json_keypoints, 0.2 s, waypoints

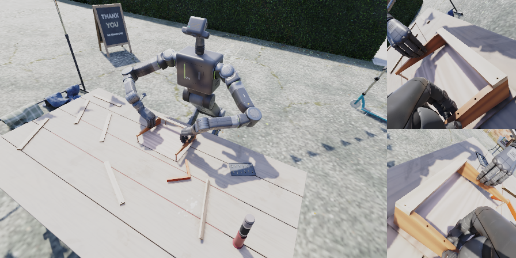R 398 -142 59, 0 0 -100, -12 99 0, 4, tips 15 39 124, 20 58 126, 3 57 125, -13 55 122, -28 54 109. L 397 160 61, 0 0 -100, 11 99 0, 4, tips 16 -39 124, 22 -58 126, 5 -57 125, -13 -55 121, -28 -54 109. Base. Camera 1210 611 948, -68 -35 -65, -50 87 5
{"right": {"points": [398.4, -141.6, 178.8, 399.4, -153.6, 58.8, 396.6, -129.9, 58.7], "thumb": [14.8, 38.9, 123.7], "index": [19.8, 58.5, 125.7], "middle": [3.2, 57.0, 125.1], "ring": [-13.1, 54.9, 121.9], "little": [-27.9, 53.7, 109.3]}, "left": {"points": [397.2, 160.4, 180.8, 398.2, 172.0, 60.7, 395.4, 148.3, 60.8], "thumb": [15.9, -38.8, 123.8], "index": [21.7, -58.3, 125.8], "middle": [5.1, -57.0, 124.9], "ring": [-12.6, -55.2, 121.3], "little": [-27.9, -53.6, 109.2]}, "base": [0.0, 0.0, 0.000]}

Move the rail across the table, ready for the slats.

{"right": {"points": [398.8, -142.7, 178.9, 399.7, -153.2, 58.9, 397.4, -133.3, 58.9], "thumb": [15.3, 58.4, 115.2], "index": [19.9, 45.5, 120.7], "middle": [3.7, 51.0, 122.1], "ring": [-12.6, 50.9, 120.4], "little": [-27.8, 53.5, 109.3]}, "left": {"points": [396.6, 161.3, 180.3, 397.3, 171.2, 60.3, 395.1, 151.3, 60.3], "thumb": [16.9, -58.4, 115.2], "index": [20.4, -46.4, 121.3], "middle": [4.8, -51.2, 122.5], "ring": [-11.8, -51.4, 119.3], "little": [-27.9, -53.5, 109.3]}}
